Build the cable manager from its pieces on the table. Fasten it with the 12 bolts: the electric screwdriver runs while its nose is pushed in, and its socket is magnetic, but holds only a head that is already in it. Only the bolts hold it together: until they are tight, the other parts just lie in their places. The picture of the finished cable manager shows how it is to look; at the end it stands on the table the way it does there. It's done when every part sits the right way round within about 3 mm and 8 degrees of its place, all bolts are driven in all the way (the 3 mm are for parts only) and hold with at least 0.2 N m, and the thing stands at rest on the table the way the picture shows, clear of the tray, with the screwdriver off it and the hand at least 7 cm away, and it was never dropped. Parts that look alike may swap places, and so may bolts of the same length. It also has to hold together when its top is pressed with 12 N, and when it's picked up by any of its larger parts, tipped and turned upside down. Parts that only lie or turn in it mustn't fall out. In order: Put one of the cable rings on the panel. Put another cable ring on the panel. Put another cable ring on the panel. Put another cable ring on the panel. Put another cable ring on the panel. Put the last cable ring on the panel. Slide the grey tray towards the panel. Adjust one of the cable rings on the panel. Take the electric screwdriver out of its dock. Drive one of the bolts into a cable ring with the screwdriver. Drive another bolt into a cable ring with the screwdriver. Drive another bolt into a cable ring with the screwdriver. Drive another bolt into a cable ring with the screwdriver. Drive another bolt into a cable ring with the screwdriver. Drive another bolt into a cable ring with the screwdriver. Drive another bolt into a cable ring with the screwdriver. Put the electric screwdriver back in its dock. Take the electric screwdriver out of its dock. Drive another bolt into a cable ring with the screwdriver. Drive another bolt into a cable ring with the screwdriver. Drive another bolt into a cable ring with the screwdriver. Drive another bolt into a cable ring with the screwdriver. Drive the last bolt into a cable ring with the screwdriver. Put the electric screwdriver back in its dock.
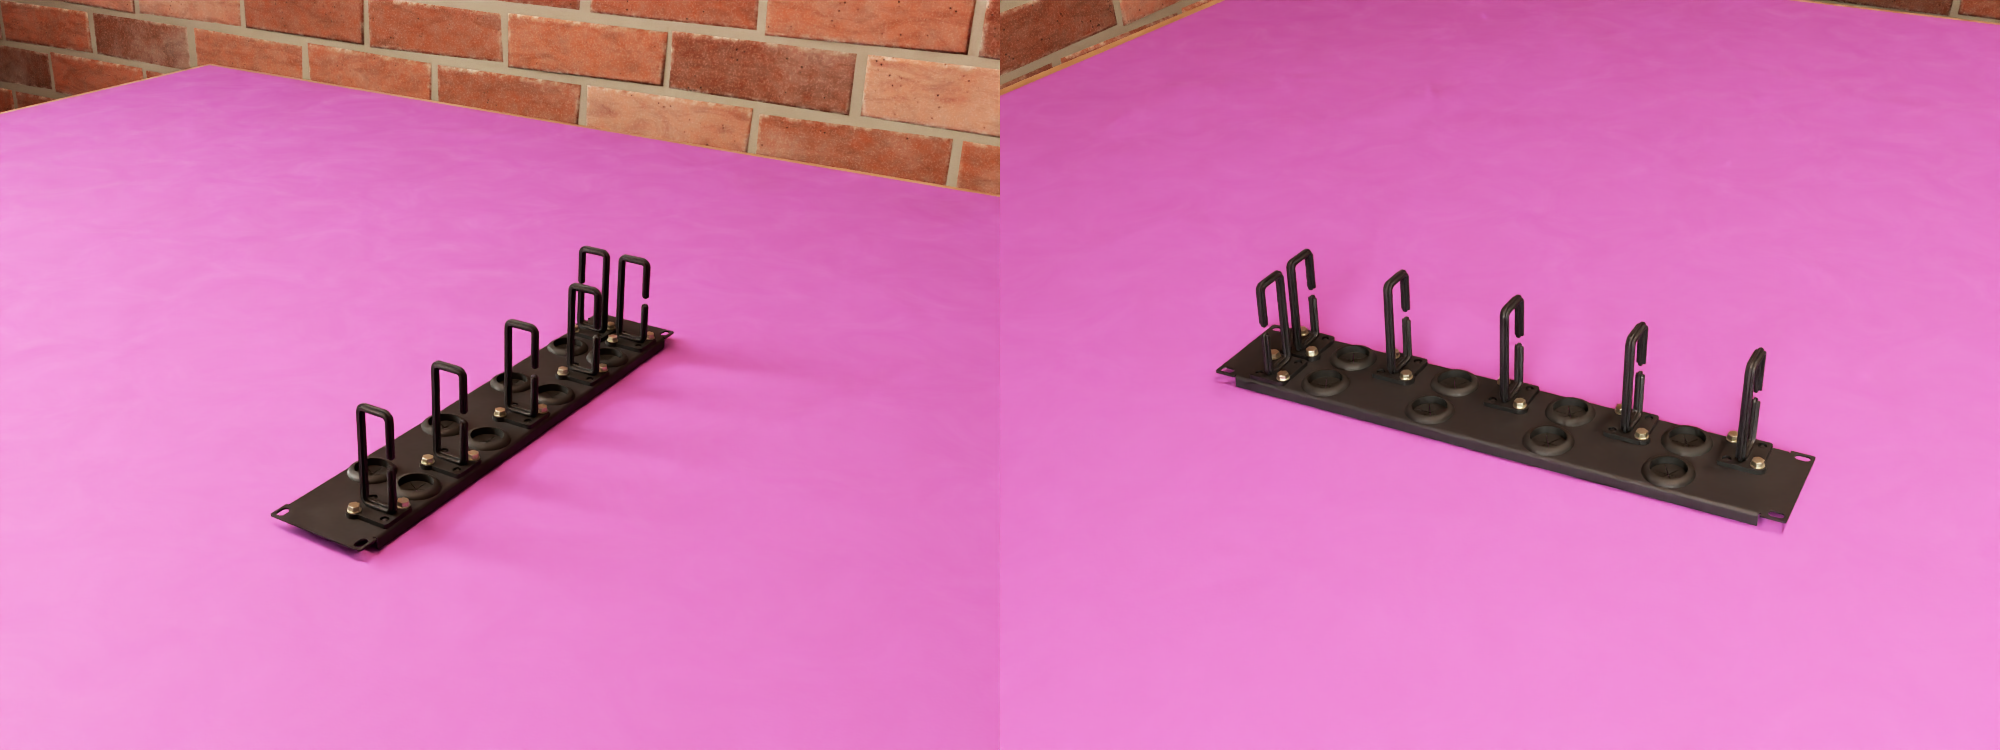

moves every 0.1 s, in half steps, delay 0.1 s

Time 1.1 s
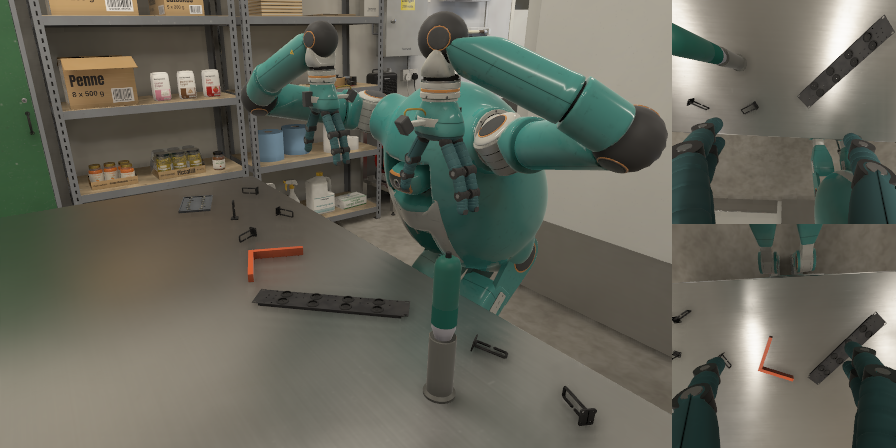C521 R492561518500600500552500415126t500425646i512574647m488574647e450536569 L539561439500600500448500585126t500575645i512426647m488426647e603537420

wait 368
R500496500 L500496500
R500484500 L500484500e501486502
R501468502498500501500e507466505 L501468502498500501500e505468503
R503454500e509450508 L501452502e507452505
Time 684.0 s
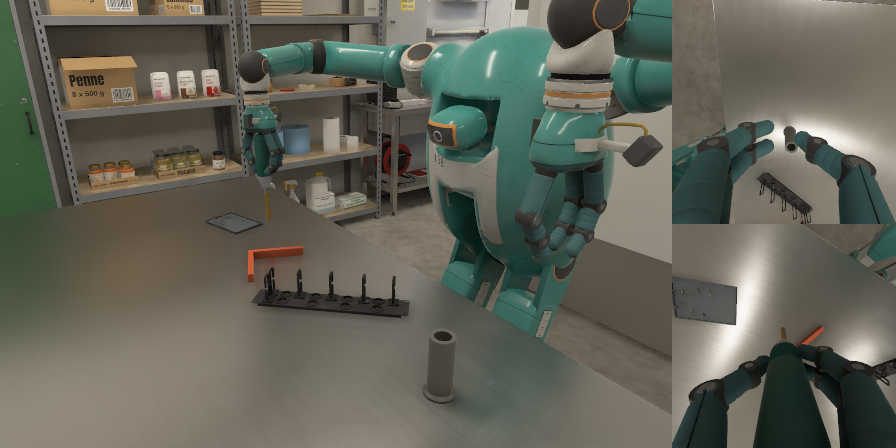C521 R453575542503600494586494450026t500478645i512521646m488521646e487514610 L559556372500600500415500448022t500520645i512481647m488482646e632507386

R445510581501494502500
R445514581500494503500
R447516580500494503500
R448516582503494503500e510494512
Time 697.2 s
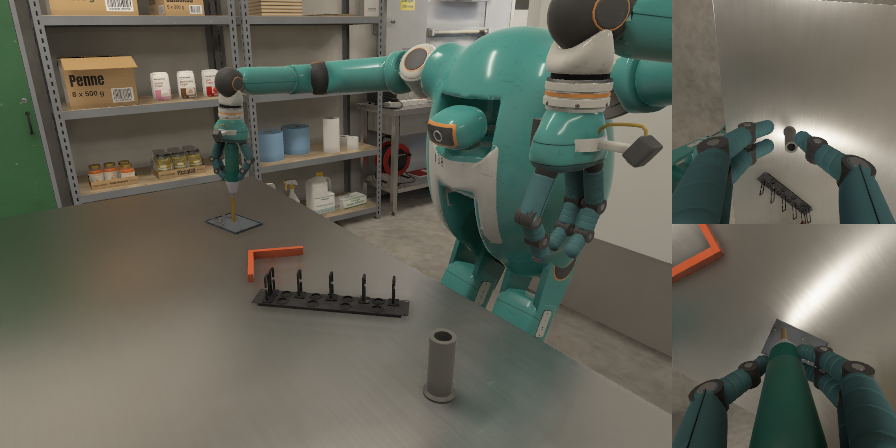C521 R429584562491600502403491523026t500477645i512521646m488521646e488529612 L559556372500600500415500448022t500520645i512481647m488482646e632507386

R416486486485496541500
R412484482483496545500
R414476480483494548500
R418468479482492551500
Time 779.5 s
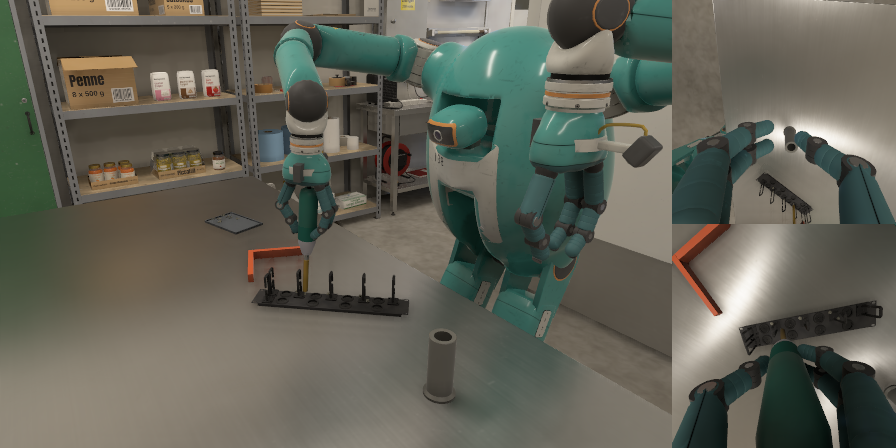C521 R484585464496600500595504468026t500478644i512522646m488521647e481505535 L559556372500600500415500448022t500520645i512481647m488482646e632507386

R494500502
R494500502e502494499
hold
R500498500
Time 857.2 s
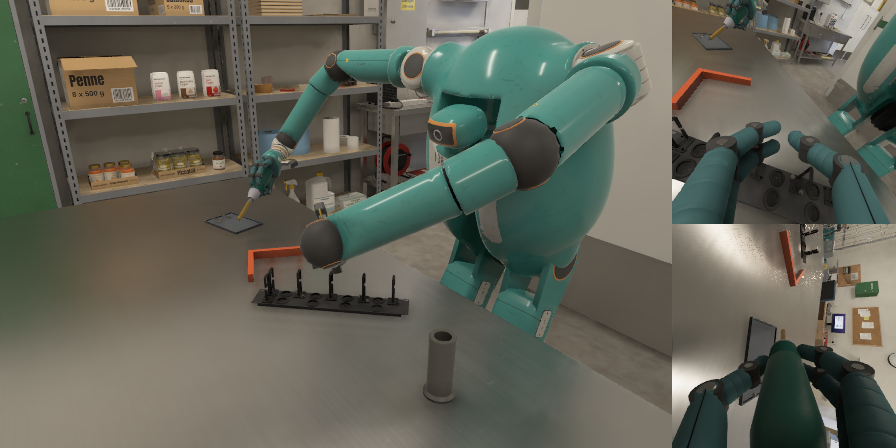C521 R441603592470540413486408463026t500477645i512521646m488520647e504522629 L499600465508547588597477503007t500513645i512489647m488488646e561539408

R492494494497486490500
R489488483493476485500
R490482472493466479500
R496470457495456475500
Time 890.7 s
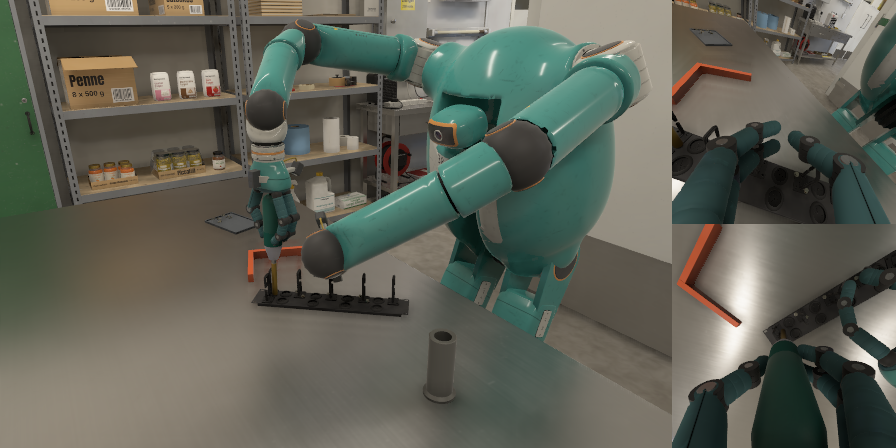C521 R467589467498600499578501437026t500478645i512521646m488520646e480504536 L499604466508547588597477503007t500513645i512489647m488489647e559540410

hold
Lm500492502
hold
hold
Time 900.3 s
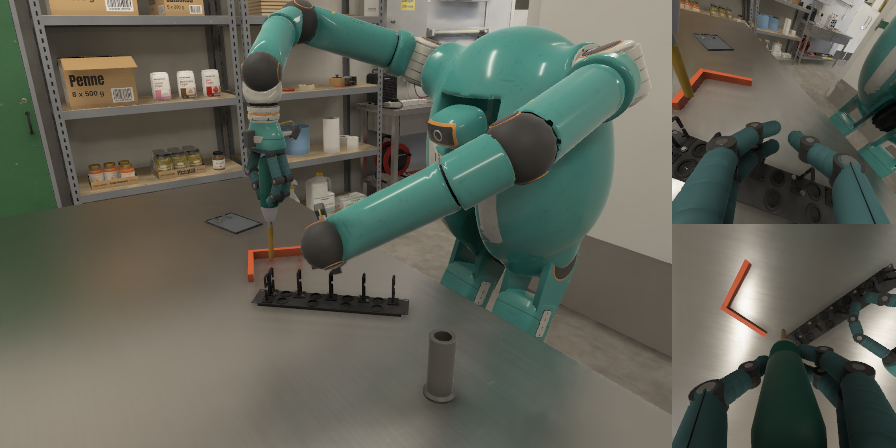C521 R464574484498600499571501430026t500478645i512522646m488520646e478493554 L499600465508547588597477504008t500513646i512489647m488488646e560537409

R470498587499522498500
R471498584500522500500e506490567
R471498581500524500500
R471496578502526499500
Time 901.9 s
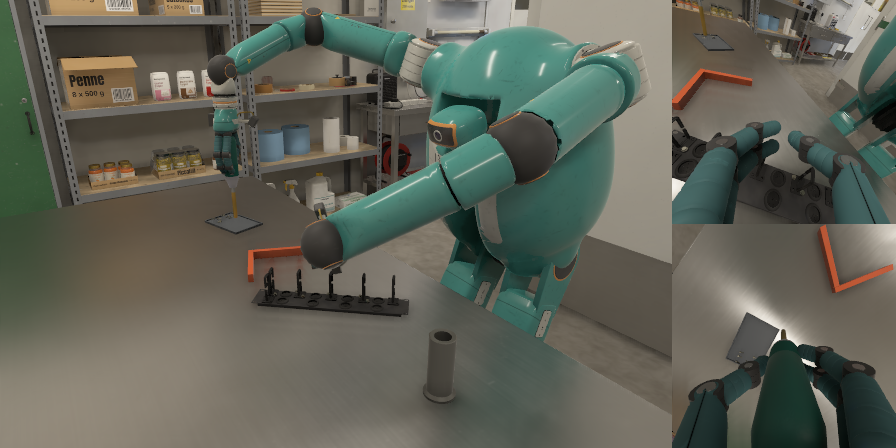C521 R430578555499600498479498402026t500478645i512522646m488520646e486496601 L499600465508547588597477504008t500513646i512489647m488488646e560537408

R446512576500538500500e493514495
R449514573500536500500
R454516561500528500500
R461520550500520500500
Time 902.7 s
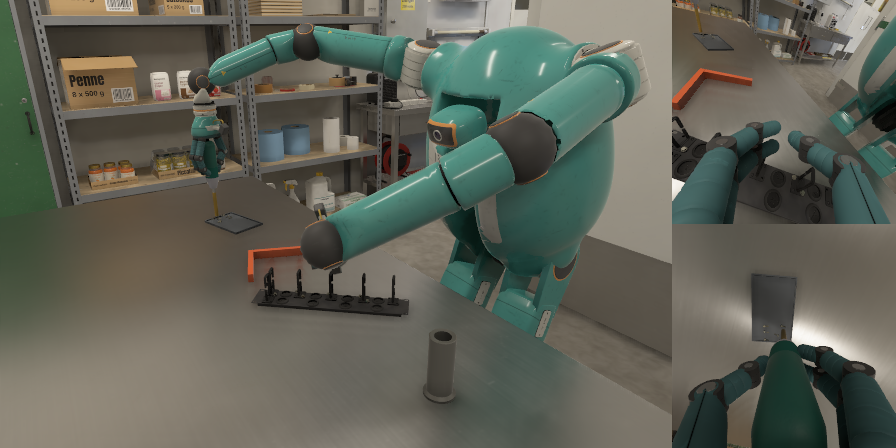C521 R411587580500600498443499418026t500478645i512522646m488520646e481506596 L499600465508547588597477504008t500513646i512489647m488488646e560537409

R497504503
hold
hold
hold
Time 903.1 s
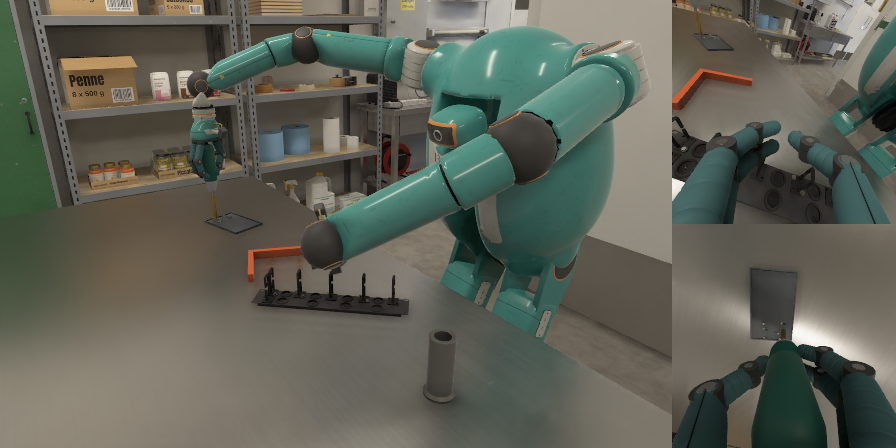C521 R410588580499600499443498418026t500478645i512522646m488520646e481507596 L499600465508547588597477504008t500513646i512489647m488488646e560537409

Rm500481493
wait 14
R504496499
R507496496498502501500
R512496495
R516498494
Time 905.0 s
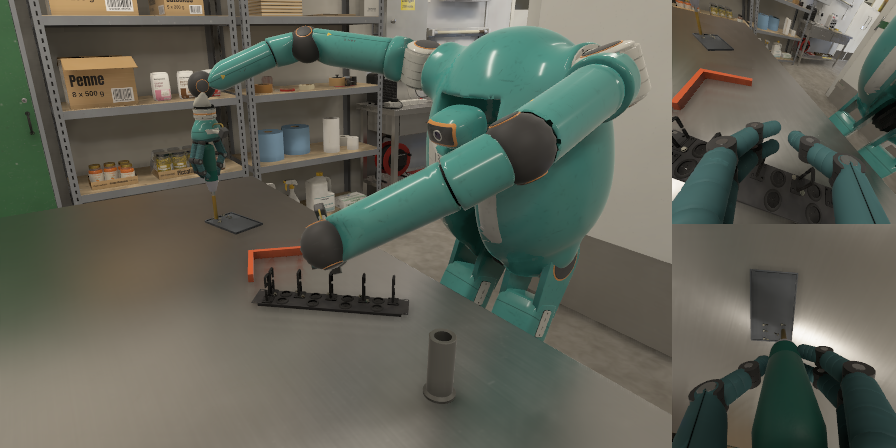C521 R411588580499600498442498418026t500478645i512522646m488520646e481506597 L499600465508547588597477504008t500513646i512489647m488488646e560537409

R516498494
R511500494499500498500
R506500498
hold
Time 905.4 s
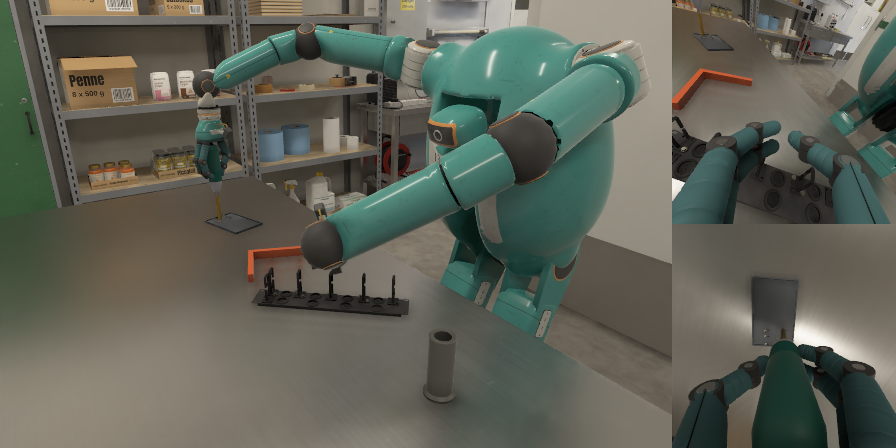C521 R414588579499600498442498419026t500478645i512522646m488520646e482505599 L499600465508547588597477504008t500513646i512489647m488488646e560537409

hold
R500496500500498500500
R500498500500488500500
R499500498500472500500
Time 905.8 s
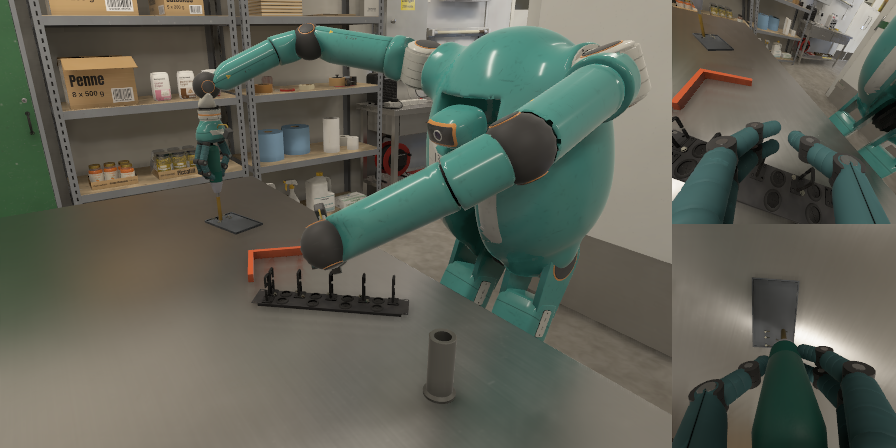C521 R414588579499600498442498418026t500478645i512522646m488520646e483505599 L499600465508547588597477504008t500513646i512489647m488488646e560537409

R499498498500454500500
R499496498500438500500
R500498500500428500500
R500500500500424500500
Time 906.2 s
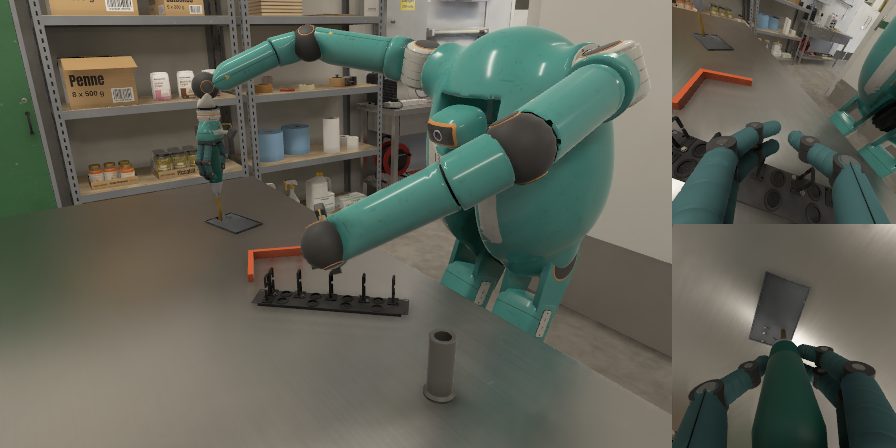C521 R414588579500600497471498404026t500478645i512522646m488520646e482506599 L499600465508547588597477504008t500513646i512489647m488488646e560537409

R499498498500432500500
R500498497500452500500
R502498496500466500500
R505500496500470500500
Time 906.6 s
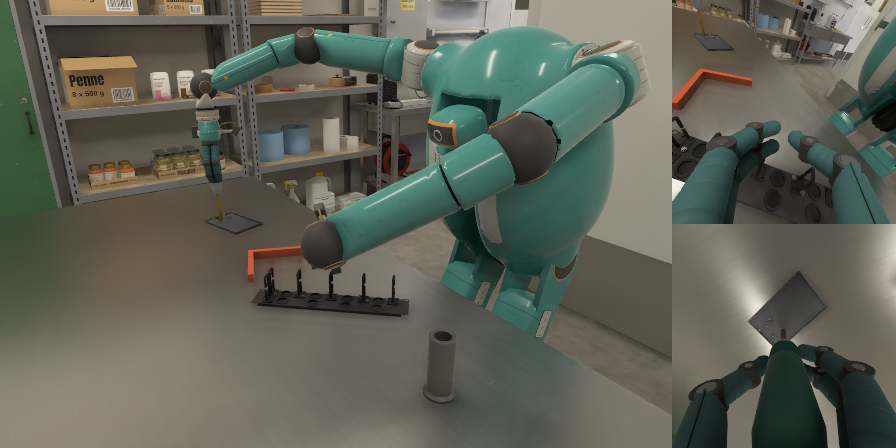C521 R414589578501600498521498402026t500478645i512522646m488520646e482507599 L499600465508547588597477504008t500513646i512489647m488488646e560537409

R509500492500474500500
R516500484500482500500
R522500477500490500500
R528498474
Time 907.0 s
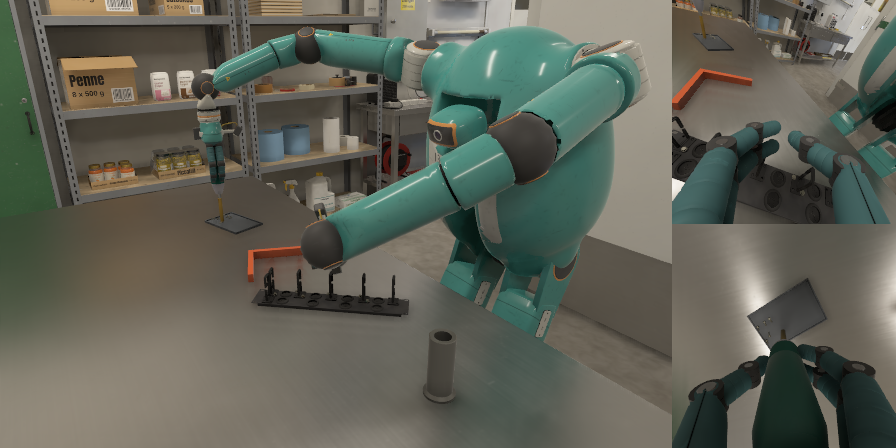C521 R416589576502600498536498407026t500478645i512522646m488520646e482507600 L499600465508547588597477504008t500513646i512489647m488488646e560537409

R530498473500498500500
R528500474
R528500474
R530498473
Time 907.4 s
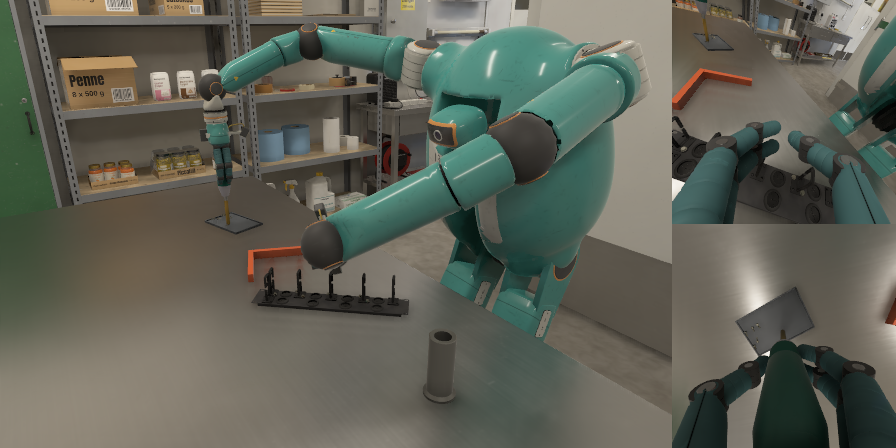C521 R422589571501600499538498408026t500478645i512522646m488520646e484504602 L499600465508547588597477504008t500513646i512489647m488488646e560537409

R528498474
R527500476
R522500479
R516498484
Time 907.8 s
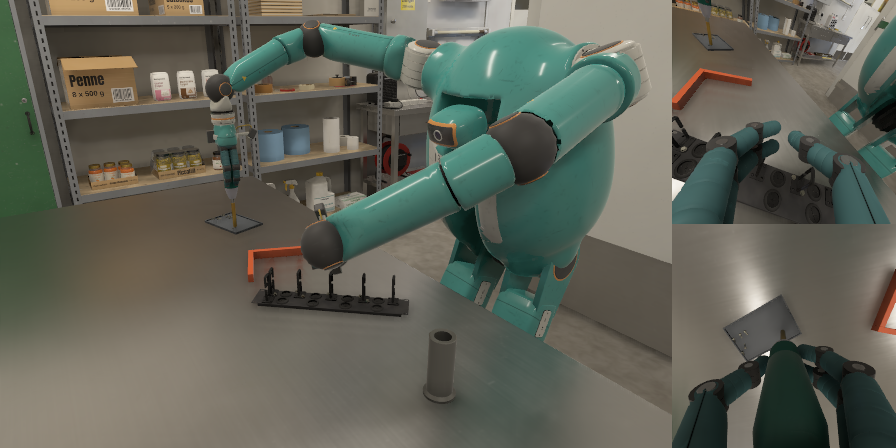C521 R428589565501600499538498408026t500478645i512522646m488520646e485503604 L499600465508547588597477504008t500513646i512489647m488488646e560537409

R508498491
R505498496
hold
hold
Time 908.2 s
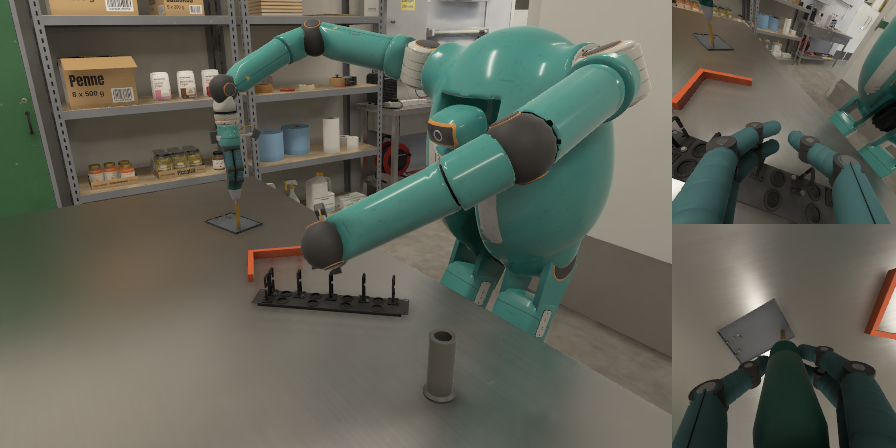C521 R430589563502600499538498408026t500478645i512522646m488520646e486502604 L499600465508547588597477504008t500513646i512489647m488488646e560537409

hold
Re506558529
hold
hold
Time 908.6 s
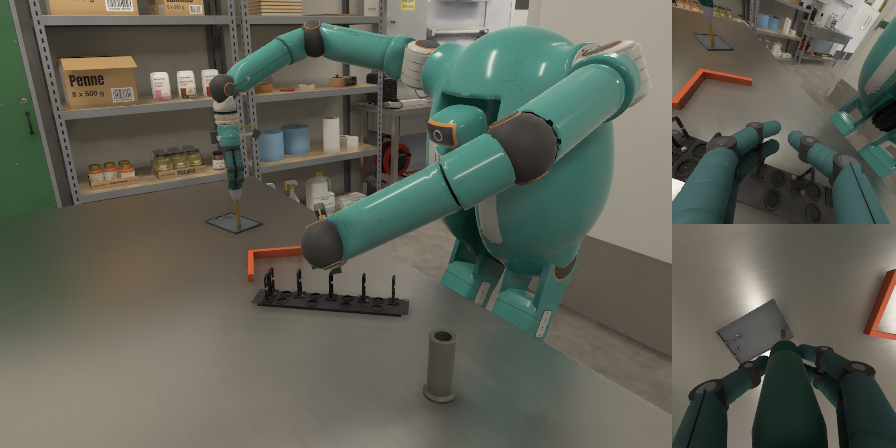C521 R430589562502600498539498408026t500478645i512522646m488520646e486508607 L499600465508547588597477504008t500513646i512489647m488488646e560537409

hold
R497498497498500501500
hold
hold
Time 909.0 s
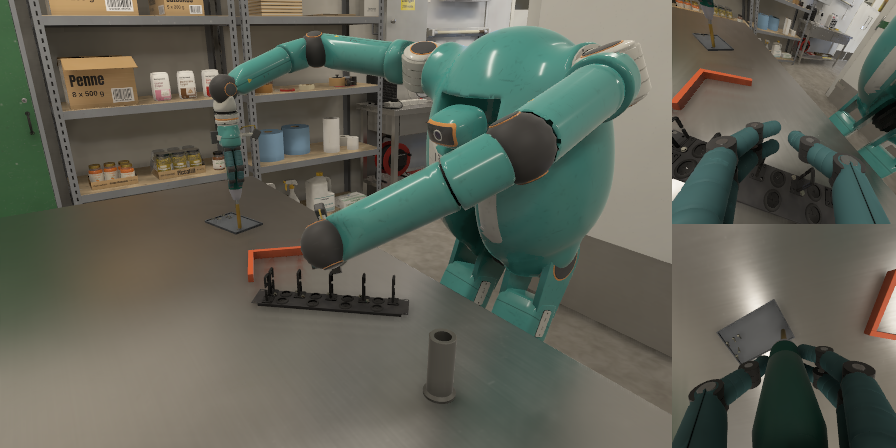C521 R430589563502600498538498408026t500478645i512522646m488520646e486510608 L499600465508547588597477504008t500513646i512489647m488488646e560537409

hold
hold
hold
hold
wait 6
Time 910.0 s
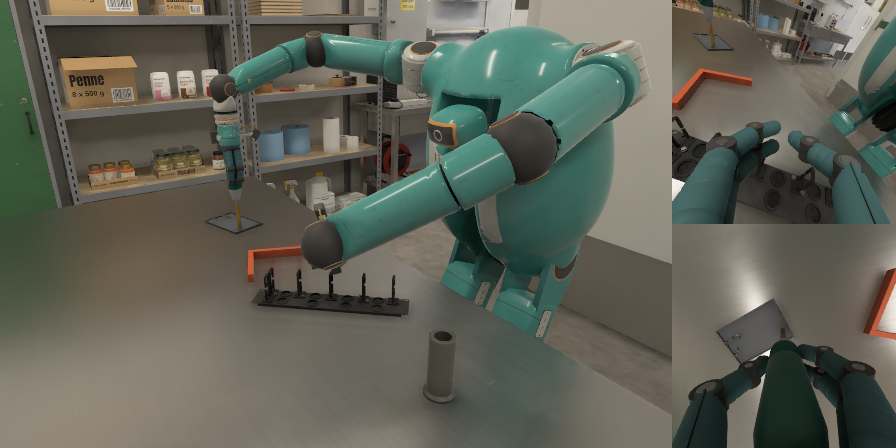C521 R430589563501600498538497408026t500478645i512522646m488520646e486509608 L499600465508547588597477504008t500513646i512489647m488488646e560537409

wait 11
R501500502500498500500
R501500502500494500500
R503500500500482500500
R503500500500466500500
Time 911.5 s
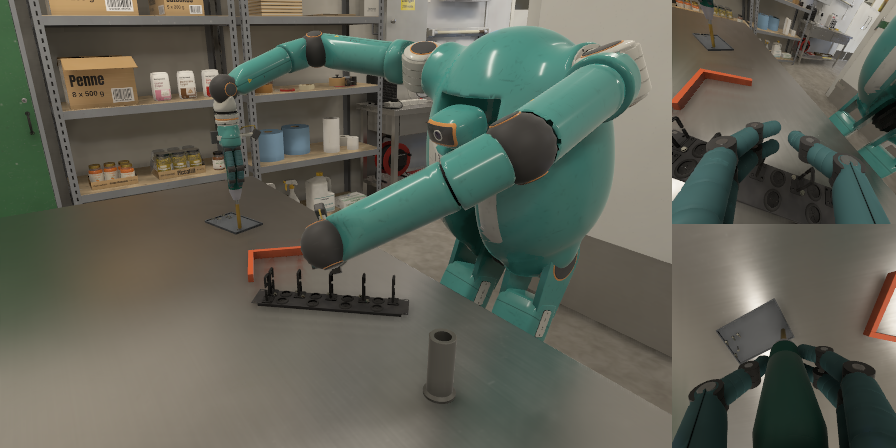C521 R430589563501600498541497409026t500478645i512522646m488520646e486509608 L499600465508547588597477504008t500513646i512489647m488488646e560537409

R503500500500448500500
R500500500500432500500
R500500497500426500500
R502500496500434500500
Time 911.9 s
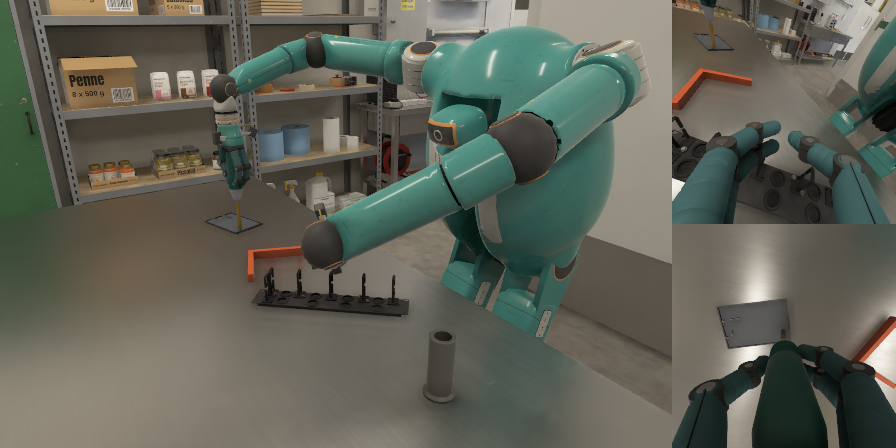C521 R430589563502600499575498434026t500478645i512522646m488520646e486510608 L499600465508547588597477504008t500513646i512489647m488488646e560537409

R506500495500450500500
R508498494500468500500
R506498492500480500500
R505498491500486500500
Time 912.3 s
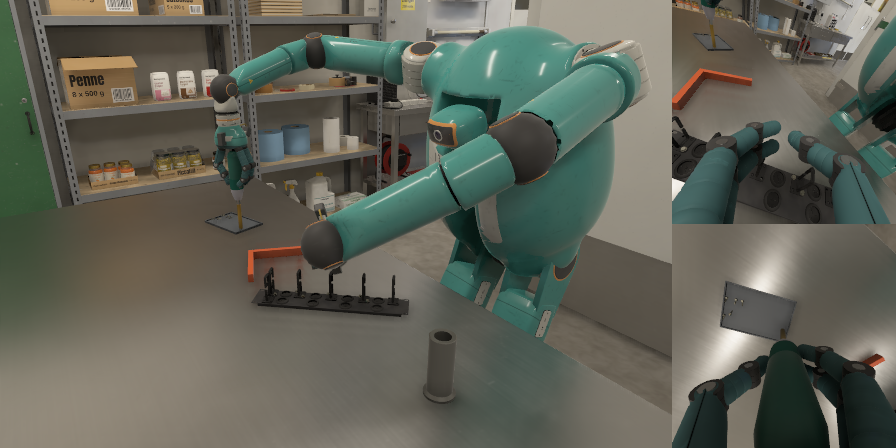C521 R432589562502600500592498462026t500478645i512522646m488520646e486511608 L499600465508547588597477504008t500513646i512489647m488488646e560537409

R504498492500484500500
R502498496500480500500
R500496500500478500500
R501490502500480500500
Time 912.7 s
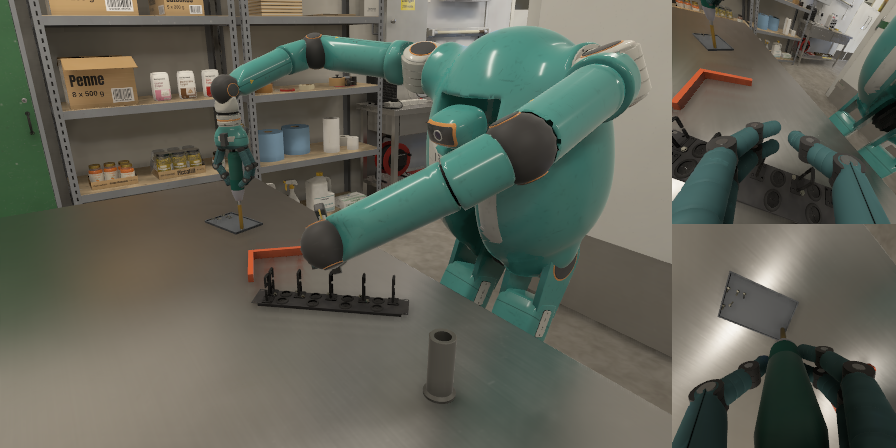C521 R432589561502600500597498474026t500478645i512522646m488520646e486511608 L499600465508547588597477504008t500513646i512489647m488488646e560537409

R504482505499486498500
R509474508496496495500
R519472510493506488500
R530474509488512482500
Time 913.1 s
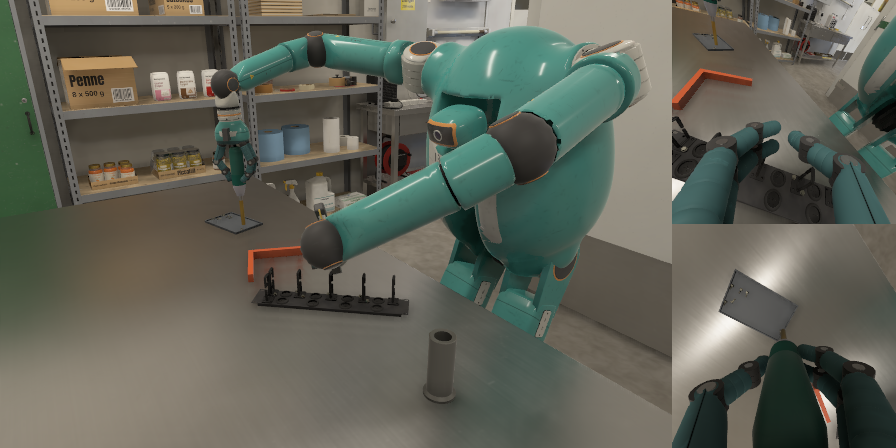C521 R434585562505600498598495482026t500478645i512522646m488520646e487510609 L499600465508547588597477504008t500513646i512489647m488488646e560537409

R539480507483518473500
R548486502476522465500
R549486496472524463500
R542484491472528463500e510498512
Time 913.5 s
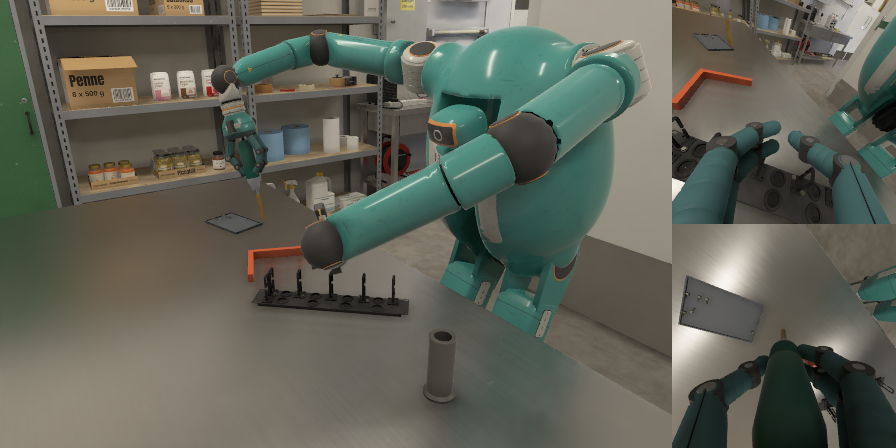C521 R443582562525595482591471471026t500478645i512522646m488520646e490509613 L499600465508547588597477504008t500513646i512489647m488488646e560537409

R535484486472530463500
R523484484472530466500
R516486484472532469500
R509486482471534472500
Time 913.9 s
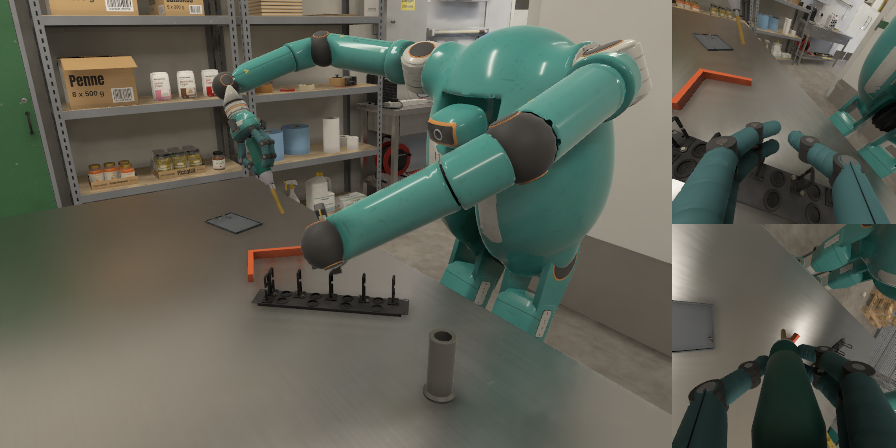C521 R450578558541578453569439461026t500478645i512522646m488520646e492510616 L499600465508547588597477504008t500513646i512489647m488488646e560537409

R501488486473536473500
R494494489474538475500
R488498495474540478500
R482504500475540479500
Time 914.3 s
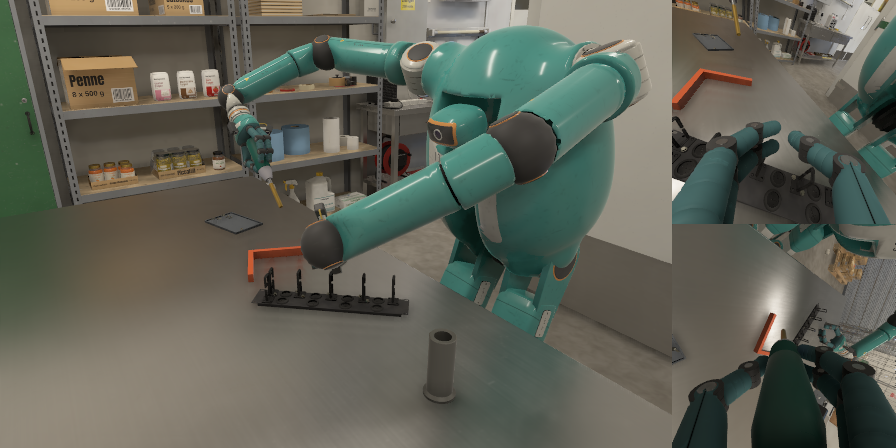C521 R450576555539561431548423459026t500478645i512521646m488519646e493512618 L499600465508547588597477504008t500513646i512489647m488488646e560537409

R475510508476542481500
R471516516479544484500
R470524527482546484500
R473532540486544486500
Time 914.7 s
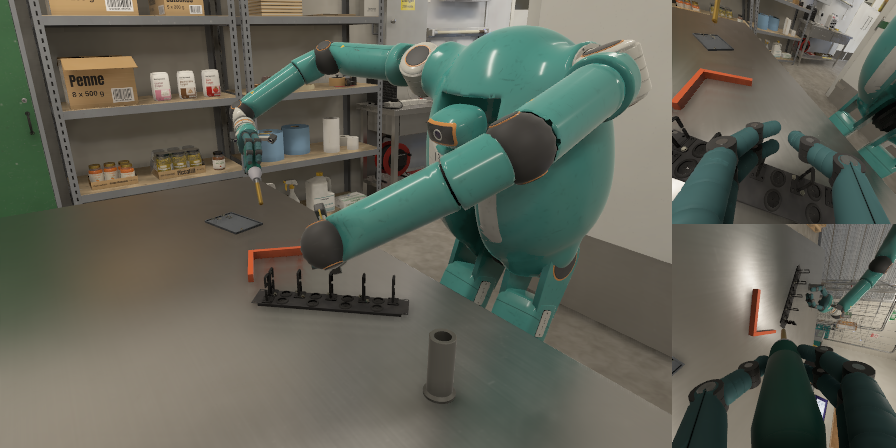C521 R443580558517542411520410462026t500478645i512521646m488519646e496517622 L499600465508547588597477504008t500513646i512489647m488488646e560537409

R479538551488542489500
R486538558492538491500
R494540565496534493500
R500542570498530494500
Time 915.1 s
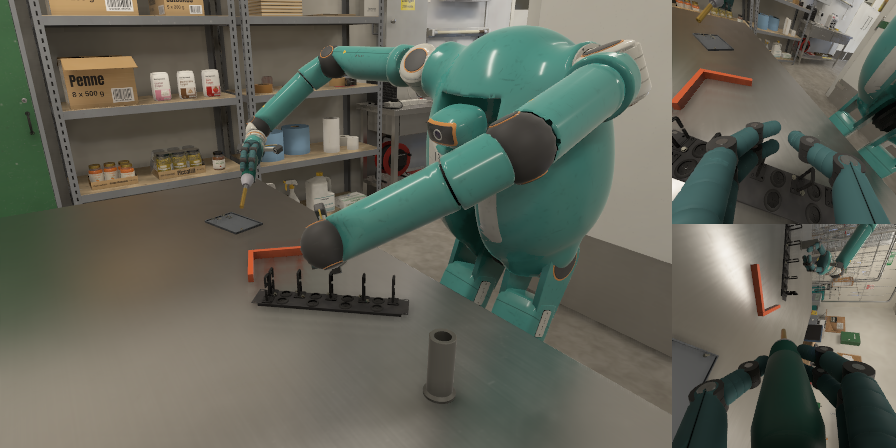C521 R439587568496536407504407464026t500478645i512521646m488519646e499519625 L499600465508547588597477504008t500513646i512489647m488488646e560537409

R508540569499526496500e512502511
R509538568502524496500
R512532568503520495500
R519534573503518495500
